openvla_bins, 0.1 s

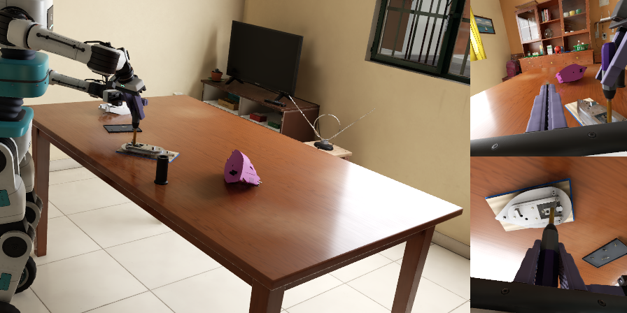R -375 -162 2146, 15 74 65, -82 -28 50, 29. L -375 -224 2287, 87 25 -42, -47 23 -85, 2. Base. Camera 726, 12 -94 -32

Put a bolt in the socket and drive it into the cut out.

128 126 128 128 128 128 38 128 128 128 128 128 128 0 128 128 128
